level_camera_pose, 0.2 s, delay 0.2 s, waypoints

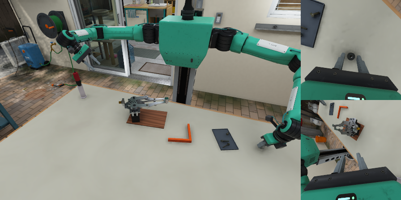R -343 414 895, 64 76 -4, -70 57 -43, 37. L 586 722 528, -5 95 32, 99 0 15, 39. Base. Camera 1510, -2 61 79, 100 3 0
R414604474564576496430557457037 L646680382495595532599500515039 B500500500

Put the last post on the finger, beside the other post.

R414603474564576496430557457037 L646682383495594534599500515039
